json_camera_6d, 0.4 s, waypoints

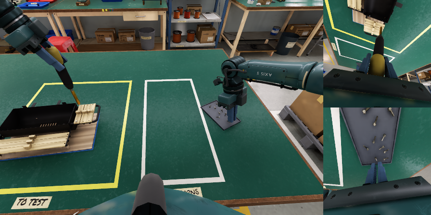R 280 42 622, 19 85 48, 80 -42 43, 7. L -315 -139 487, 42 57 71, -22 -69 69, 35. Base. Camera 504, 0 -71 -71
{"right": {"position": [0.280, 0.042, 0.622], "rotation": [-0.573, -0.303, 0.762, 0.797, -0.424, 0.430], "gripper": 0.007}, "left": {"position": [-0.315, -0.139, 0.487], "rotation": [-0.882, 0.443, 0.164, -0.219, -0.690, 0.690], "gripper": 0.035}, "base": [0.000, 0.000, 0.000]}

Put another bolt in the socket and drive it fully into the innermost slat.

{"right": {"position": [0.280, 0.042, 0.622], "rotation": [-0.573, -0.304, 0.762, 0.797, -0.424, 0.430], "gripper": 0.008}, "left": {"position": [-0.315, -0.143, 0.491], "rotation": [-0.882, 0.442, 0.163, -0.218, -0.690, 0.690], "gripper": 0.000}, "base": [0.000, 0.000, 0.000]}
